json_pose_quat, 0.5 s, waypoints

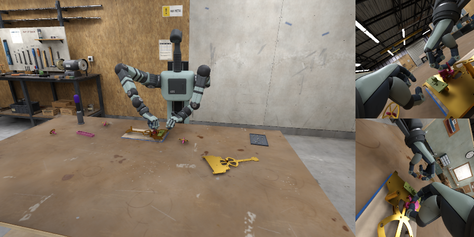R 528 -134 43, 13 8 -99, 44 89 13, 0, tips 15 30 90, 16 45 92, 5 37 55, -8 35 50. L 546 -47 54, 44 -50 -75, -76 24 -60, 8, tips 15 -25 91, 15 -54 92, 5 -36 62, -8 -34 55. Base. Camera 1648 56 526, -94 -3 -34, -3 100 0
{"right": {"position": [0.528, -0.134, 0.043], "rotation": [0.053, 0.229, 0.971, 0.052], "gripper": 0.000, "thumb": [0.015, 0.030, 0.090], "index": [0.016, 0.045, 0.092], "middle": [0.005, 0.037, 0.055], "ring": [-0.008, 0.035, 0.050]}, "left": {"position": [0.546, -0.047, 0.054], "rotation": [0.052, -0.509, 0.785, -0.349], "gripper": 0.008, "thumb": [0.015, -0.025, 0.091], "index": [0.015, -0.054, 0.092], "middle": [0.005, -0.036, 0.062], "ring": [-0.008, -0.034, 0.055]}, "base": [0.000, 0.000, 0.000]}

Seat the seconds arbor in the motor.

{"right": {"position": [0.530, -0.134, 0.046], "rotation": [0.028, 0.229, 0.972, 0.039], "thumb": [0.015, 0.033, 0.088], "index": [0.017, 0.041, 0.090], "middle": [0.005, 0.038, 0.055]}, "left": {"thumb": [0.014, -0.024, 0.091], "ring": [-0.008, -0.034, 0.056]}}
